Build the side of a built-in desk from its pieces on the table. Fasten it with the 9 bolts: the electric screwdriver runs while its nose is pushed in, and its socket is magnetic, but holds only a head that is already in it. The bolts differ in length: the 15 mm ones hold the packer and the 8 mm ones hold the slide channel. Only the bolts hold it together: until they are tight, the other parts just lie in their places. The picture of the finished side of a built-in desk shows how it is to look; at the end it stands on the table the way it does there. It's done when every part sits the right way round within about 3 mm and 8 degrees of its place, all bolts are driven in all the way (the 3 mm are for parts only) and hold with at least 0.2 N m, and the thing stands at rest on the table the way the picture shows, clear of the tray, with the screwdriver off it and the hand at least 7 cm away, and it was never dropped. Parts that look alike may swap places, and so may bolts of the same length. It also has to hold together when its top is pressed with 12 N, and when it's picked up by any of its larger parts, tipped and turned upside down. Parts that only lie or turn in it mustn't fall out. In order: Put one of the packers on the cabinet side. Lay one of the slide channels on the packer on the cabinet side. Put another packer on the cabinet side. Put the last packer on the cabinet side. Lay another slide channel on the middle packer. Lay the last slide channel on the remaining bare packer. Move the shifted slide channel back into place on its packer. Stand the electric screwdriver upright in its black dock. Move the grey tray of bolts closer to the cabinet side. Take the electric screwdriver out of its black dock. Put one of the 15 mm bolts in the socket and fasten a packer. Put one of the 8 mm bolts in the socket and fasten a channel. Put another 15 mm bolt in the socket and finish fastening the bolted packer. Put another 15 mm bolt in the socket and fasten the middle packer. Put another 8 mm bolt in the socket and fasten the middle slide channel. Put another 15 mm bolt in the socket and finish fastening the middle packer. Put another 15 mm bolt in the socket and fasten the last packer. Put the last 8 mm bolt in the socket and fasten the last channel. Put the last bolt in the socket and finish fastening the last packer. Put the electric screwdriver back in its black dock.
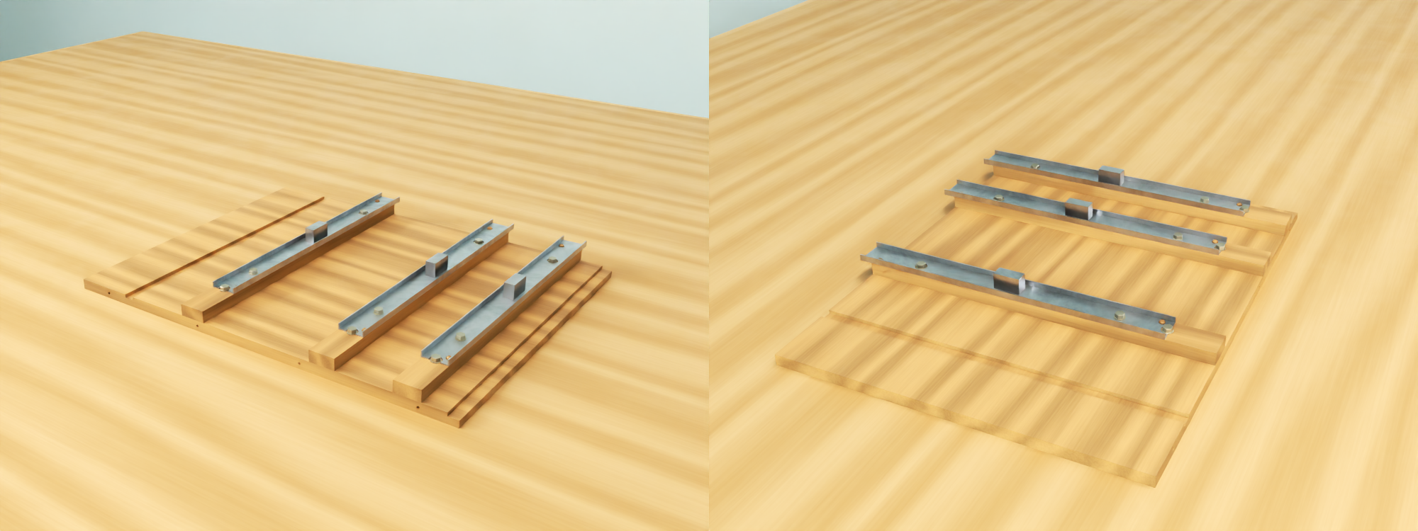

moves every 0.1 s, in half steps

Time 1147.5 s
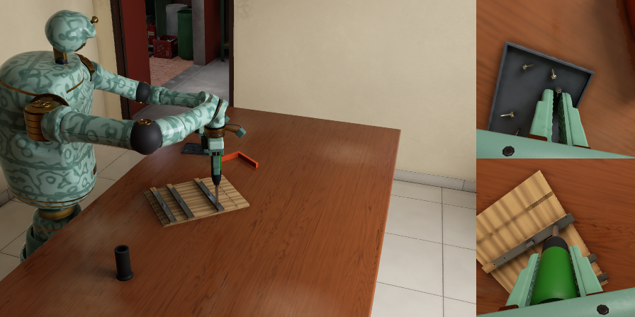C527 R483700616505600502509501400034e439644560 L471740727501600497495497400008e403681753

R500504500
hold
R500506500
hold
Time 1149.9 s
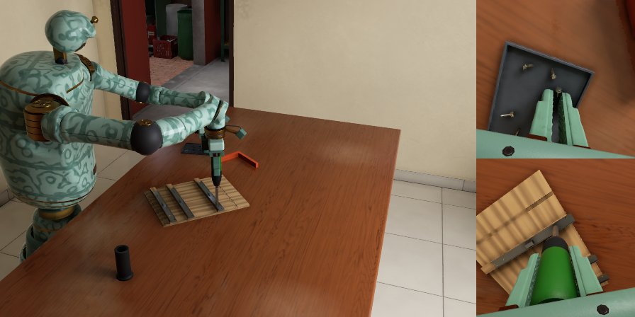C527 R483701616504600502509501400034e439645560 L471740727501600497495497400008e403681753

hold
hold
R500506500
hold
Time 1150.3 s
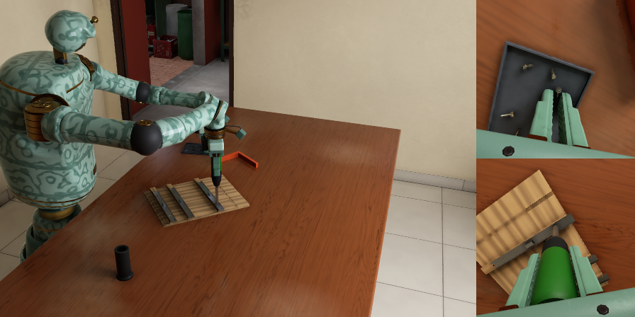C527 R483701616504600502509501400034e439645560 L471740727501600497495497400008e403681753

hold
R500506500
hold
hold
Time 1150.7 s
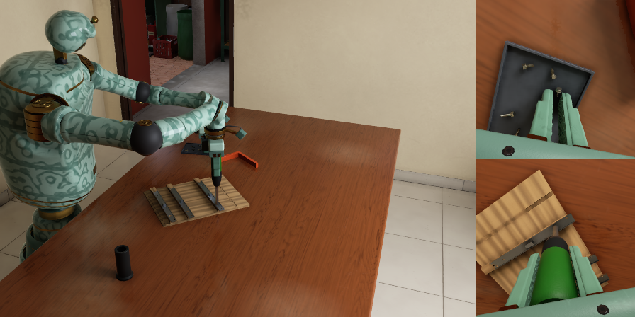C527 R483701616504600502509501400034e439645560 L471740727501600497495497400008e403681753

R498506500
hold
R500506500
R500506500
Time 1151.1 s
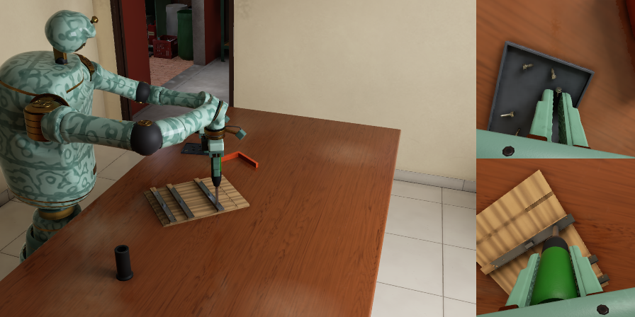C527 R483701616504600502509501400034e439645560 L471740727501600497495497400008e403681753

hold
hold
R500506500
hold
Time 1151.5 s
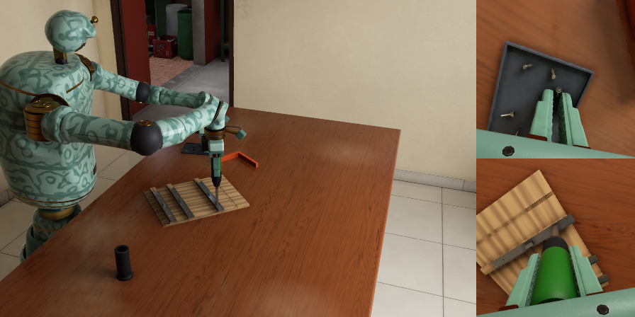C527 R483702616504600502509501400034e439645560 L471740727501600497495497400008e403681753

hold
hold
R498506500
hold
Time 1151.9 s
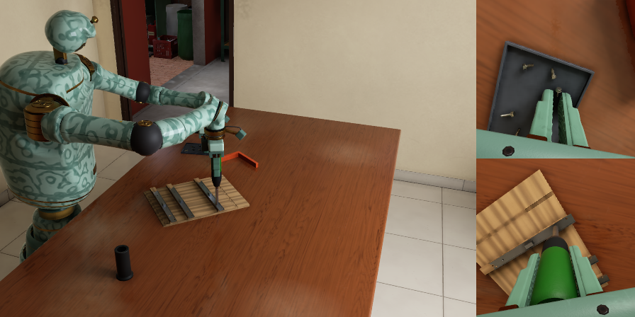C527 R483702616505600502509501400034e439645560 L471740727501600497495497400008e403681753

R500506500
R500506500
R500502500
R498498500
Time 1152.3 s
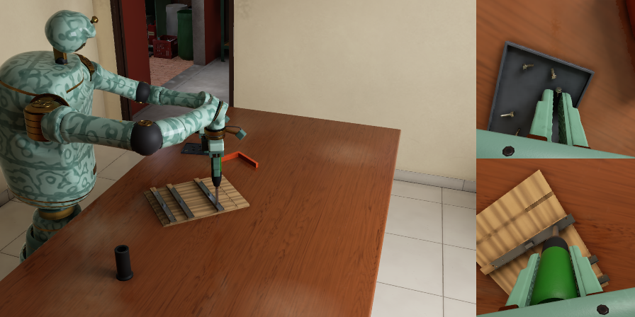C527 R483701616504600502509501400034e439645560 L471740727501600497495497400008e403681753

hold
R500506500
R500508500
R500510500
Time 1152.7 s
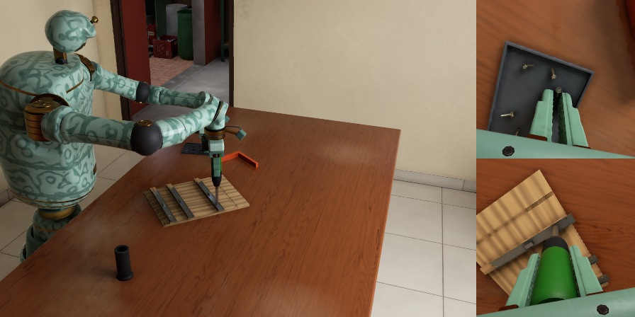C527 R483702616504600502510501400034e439645560 L471740727501600497495497400008e403681753

hold
hold
hold
hold
Re500496498
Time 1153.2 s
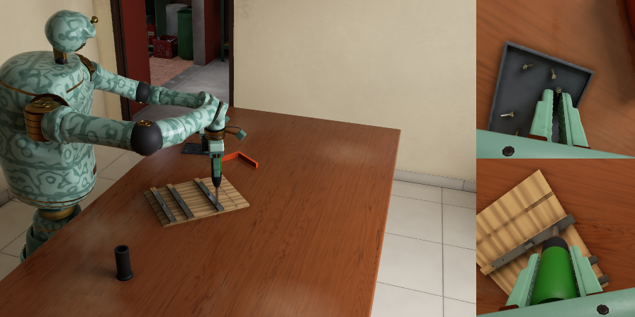C527 R483702616504600502509501400034e439645560 L471740727501600497495497400008e403681753

hold
hold
hold
hold
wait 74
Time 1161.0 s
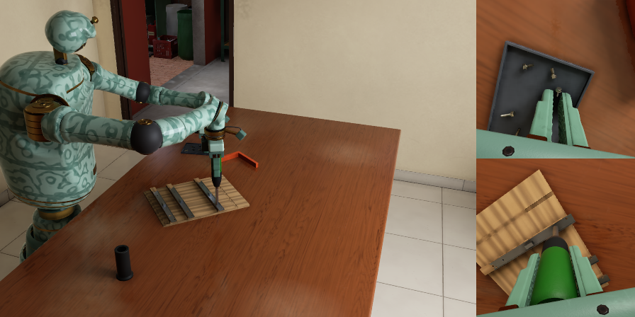C527 R483702616504600502509501400034e439644560 L471740727501600497495497400008e403681753

L500500500500500500491
R500500500
R498496502
R494500504498500496500
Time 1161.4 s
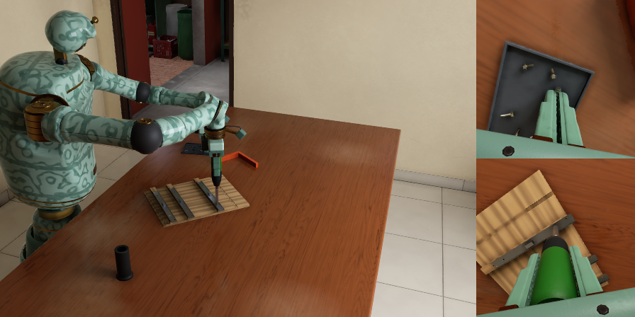C527 R483701616505600501509501400034e439644560 L471740727501600497495497400002e403681753

R490502508494500492500 L500496500
R486502512490500488500 L500480500
R484502516488500486500 L498462496500492500500
R482504518486500484500 L492448488494474498500
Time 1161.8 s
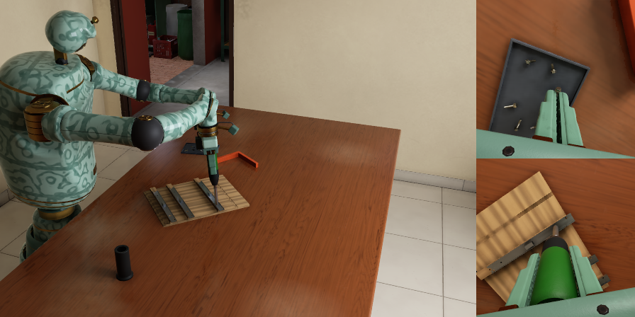C527 R480701619514599493508492401034e440642561 L471735726501600497499497400002e403679754

R480506520484500482500 L488446480488456498500
R478508520484500482500 L486466472484440500500
R480508518486498484500 L484486466480430500500
R482508516488498486500 L485494464480428502500
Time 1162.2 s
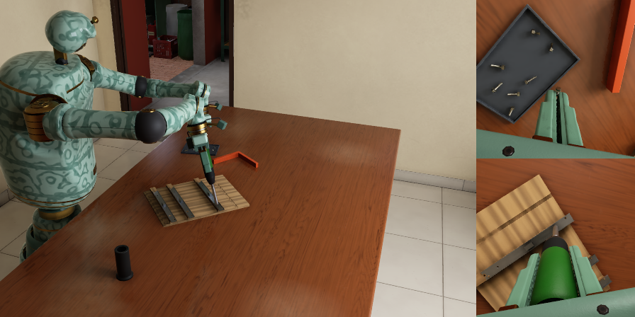C527 R476703622526595482507480402034e441639567 L469729721506599488537487408002e401676758

R482508516488500488500 L483494464478428506500
R486506512490500490500 L483494464476428508500
R490498510494500494500 L483494464476428508500
R490476506 L483494464476428512500
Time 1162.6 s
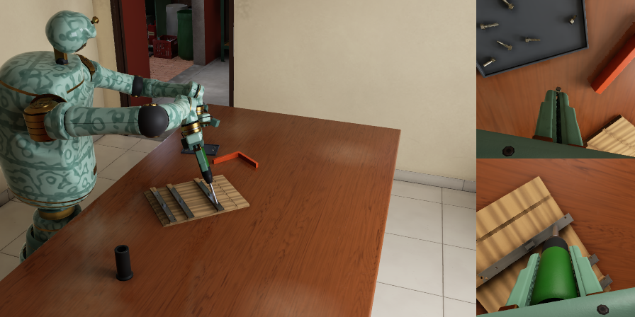C527 R473703625534591475505471404034e442637572 L465728712512596474583477450002e396677761

R486454508502500502500 L483494464476428514500
R474444522506500504500 L482494466474430516500
R459446535508500508500 L482494466472432518500
R443448549510500512500 L482492466472432522500
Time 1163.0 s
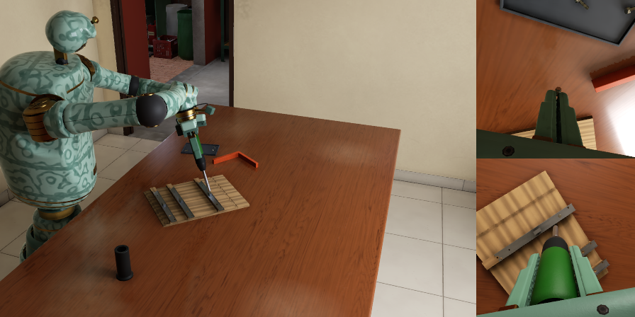C527 R467692631530593479506476403034e441630573 L461726704516592463599484502002e392677764

R435452557512500514500 L480492466472434524500
R433452561514500514500 L480492466472434526500
R431452561514500516500 L480494468470436528500
R431450561514500516500 L482494468468438530500
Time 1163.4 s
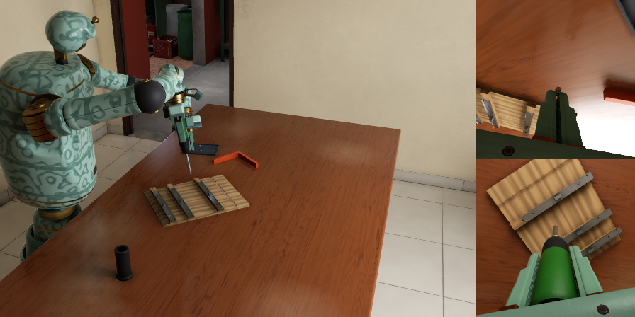C527 R453682643519598488508487401034e440622579 L457725697519586452586509550002e388678766

R433450561514500514500 L482494466468438532500
R435454557514500514500 L480492466468440534500
R441460551514500514500e496488526 L480492466468440534500
R451464545512500512500 L482492466467442536500e480512502
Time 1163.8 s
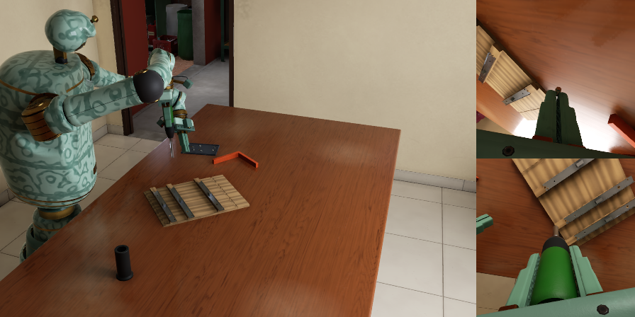C527 R441674654510599497509496400034e438617585 L454724690522579443556538574002e383679767

R459472535508500508500 L482492466465444540500
R472482526506500506500 L482494466463446541500
R482482518504500504500 L482490466463448541500
L480492466463450543500
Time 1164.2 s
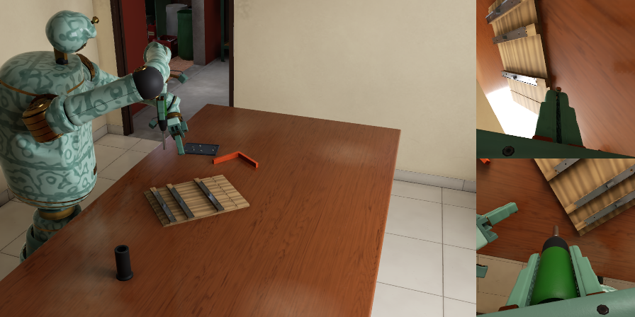C527 R435670660505600502509501400034e438616588 L449721681525569432502570571002e380681768

L482490466463452545500
L482492466463454547500
L480492466461456549500
L480492468461458549500
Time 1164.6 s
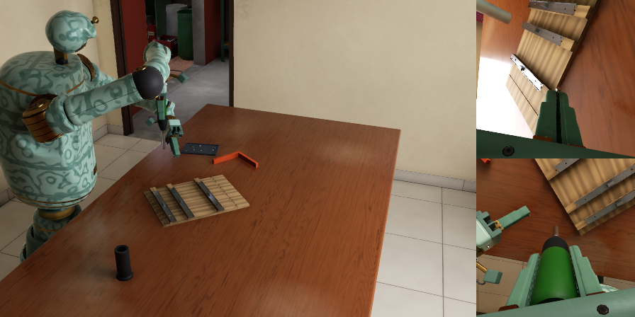C527 R435670660505600502509501400034e438616589 L446719674526558423454578543002e376684768

L480492468461460551500
L480492468461462553500
L480492468459464553500
L480492468459468553500
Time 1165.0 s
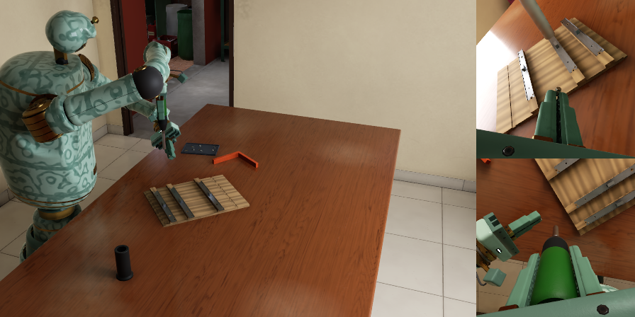C527 R435670660505600502509501400034e438616588 L442717666528545415419559504002e373686767

L482492468459470555500
L484492470461472555500
L484492472465476552500
L484492476469482544500
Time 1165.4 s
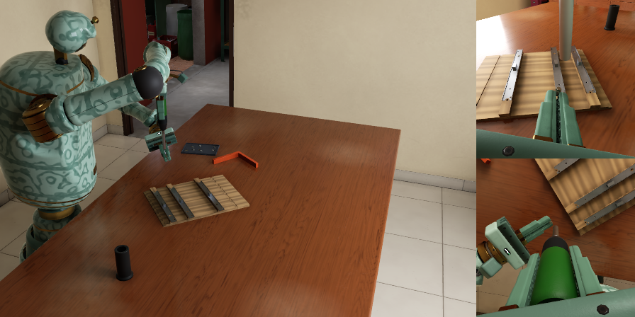C527 R435670660505600502509501400034e438616588 L439715660530532410405520476002e371690765

L486494480476486534500
L490494486482490524500
L494496490488494516500
L498498494494498508500
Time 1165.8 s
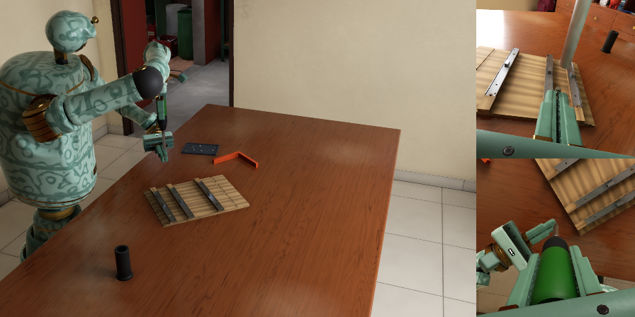C527 R435670660505600502509501400034e438616589 L437714657531526409405501468002e370692764

hold
hold
L498498502
hold
hold
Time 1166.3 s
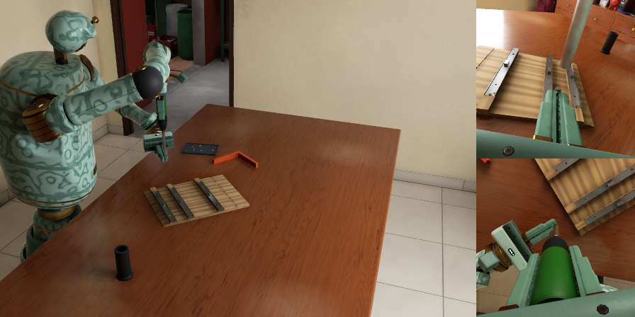C527 R435670660505600502509501400034e438616589 L437714657531526408405500468002e370692764

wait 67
R498502500
R498508500
R498514498
R498516498
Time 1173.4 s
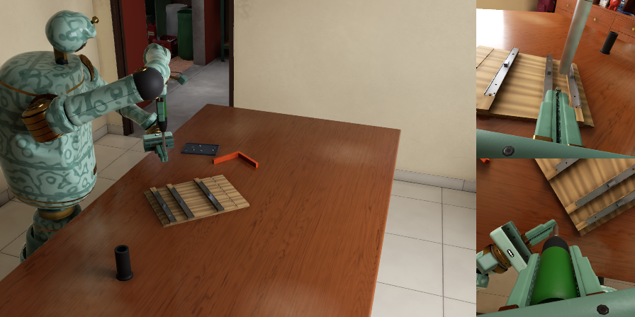C527 R435672660505600502509501400034e438617588 L437714657531526408405500468002e370692764

R498514498
R498512500
R498510500
R498508500
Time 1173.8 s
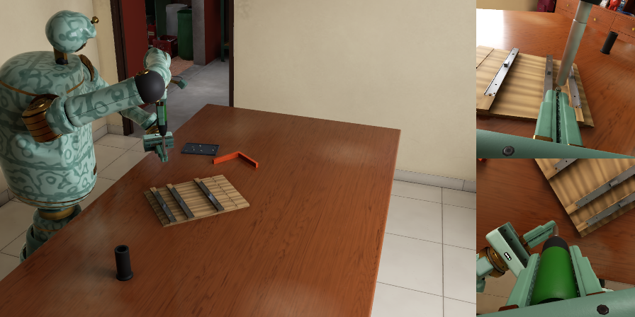C527 R435675660505600502509501400034e439619589 L437714657531526408405500468002e370692764

R500506498
R500504498
hold
R498500500
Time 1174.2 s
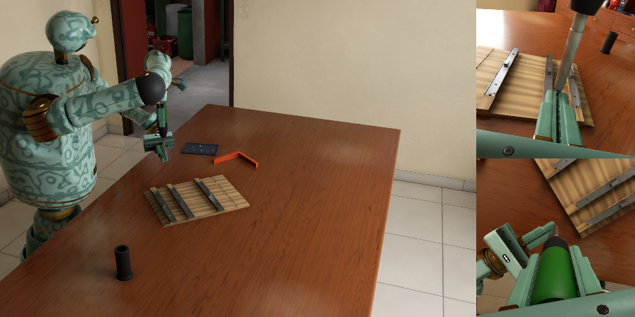C527 R435677660505600502509501400034e439620588 L437714657531526408405500468002e370692764

R498500500
R498502500
R498506500
R498510500
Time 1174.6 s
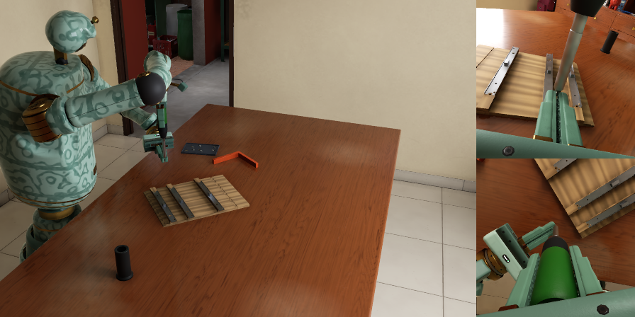C527 R435677660505600502509501400034e439620588 L437714657531527409405500468002e370692764

R498514500
R498516500
hold
hold
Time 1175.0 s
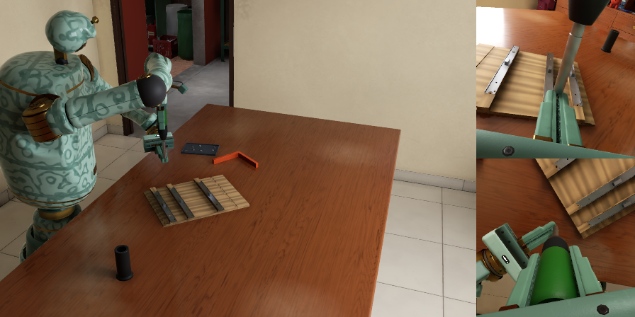C527 R435679660504600502509501400034e440621589 L437714657531527409405500468002e370692764

L498492498492500498500
L498492496484500494500
L500494496478500492500
R500506500502500500500 L500494496474500492500
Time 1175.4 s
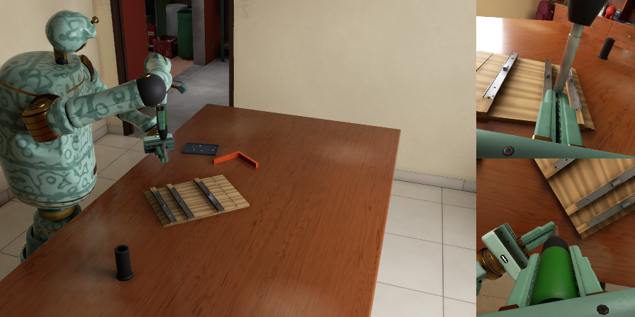C527 R435679660505600501509501400034e440621589 L437714657531518407405501469002e366696761

L500494496474498492500
L500494496478498492500
L500494496482500492500
L500494496488500494500
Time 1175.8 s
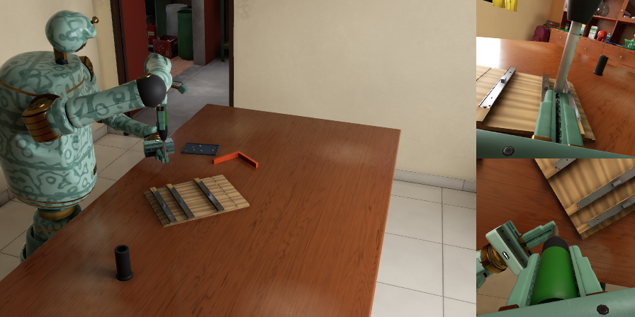C527 R435679660505600502509501400034e440621589 L438713657532502405405501468002e359704753

R498502500
R498500500 L498496498496500500500
R498498500
R498498500
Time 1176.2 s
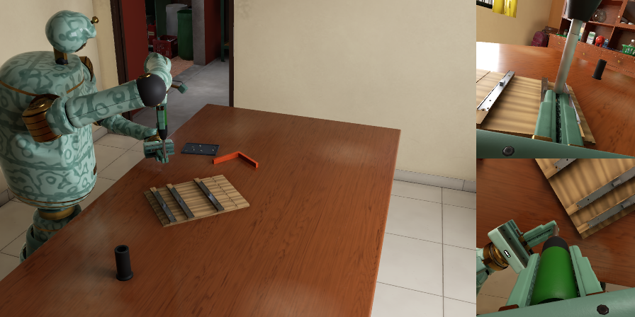C527 R435679660505600502509501400034e440621588 L438713657532499405405501468002e358705751

R500498500
hold
hold
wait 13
R498498500
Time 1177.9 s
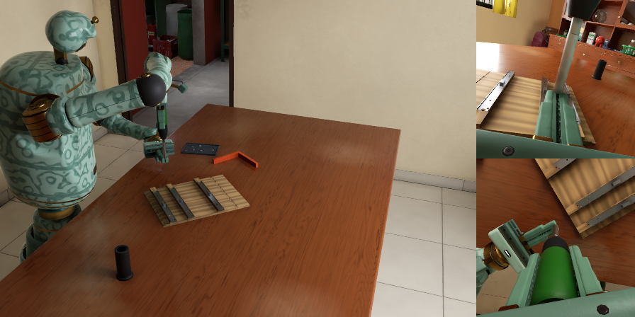C527 R435678660504600502509501400034e440621588 L438713657532499405405501468002e358705751

R498494500 L500498500500500500515
L500498500500500500506
hold
R500496500
hold
